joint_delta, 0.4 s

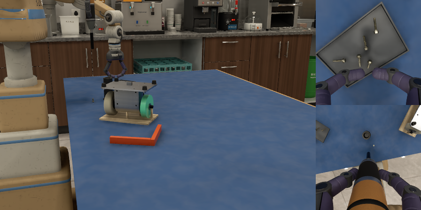R joints 140 2 -107 107 -58 42 -54, 295 -53 1118, 0 0 -100, -26 -96 0, 30, tips 0 -24 146, 0 23 146. L joints 80 22 -111 69 -63 0 150, 437 250 789, 0 0 -100, -98 -19 0, 10, tips 0 14 130, 0 -13 131. Torso joints 536. Base. Camera 155 -1482 1139, 27 92 -27, 96 -28 0

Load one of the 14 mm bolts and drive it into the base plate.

R503501501498499504498485t500525489i500465483 L466483500449523497545500t500500500i500500500 T499 B500500500
